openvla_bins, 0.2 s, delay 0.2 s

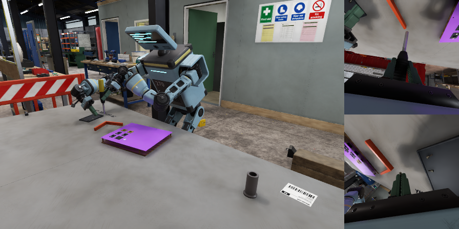R -535 -3 1461, 62 79 2, -53 40 74, 2. L -429 -104 1287, -59 79 -17, 57 26 -78, 30. Base. Camera 523, 0 -95 -32

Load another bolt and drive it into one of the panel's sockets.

134 130 118 84 103 121 0 128 128 128 128 128 128 1 128 128 128
